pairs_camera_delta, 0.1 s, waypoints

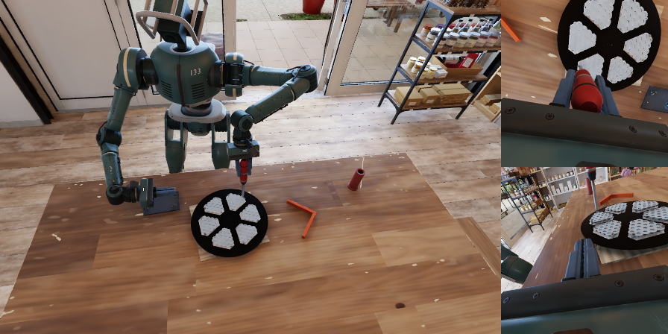R -313 97 1074, 96 -5 26, 21 74 -64, 2. L -25 20 1004, 2 83 56, -97 14 -17, 30. Base. Camera 983, 4 -66 -75

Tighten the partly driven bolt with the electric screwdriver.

R: position x=+0 y=+0 z=-1 rotation rx=+0.3 ry=-0.3 rz=+0.3 grip=-2 | L: position x=+5 y=+2 z=+1 rotation rx=+0.1 ry=+0.1 rz=-0.1 grip=-30 | base forward=+0 left=+0 turn_left=+0.0
